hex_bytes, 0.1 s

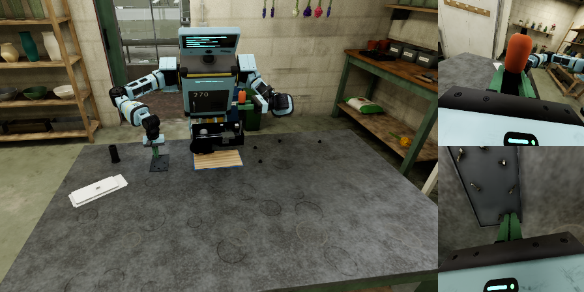R -353 818 1180, 0 100 0, -98 0 -21, 2. L 95 486 1108, -98 0 -20, -20 -1 98, 29. Base. Camera 1593, 0 54 84, 100 0 0

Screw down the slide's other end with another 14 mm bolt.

800800800800800800FFF80280D802800800800FF7800800800
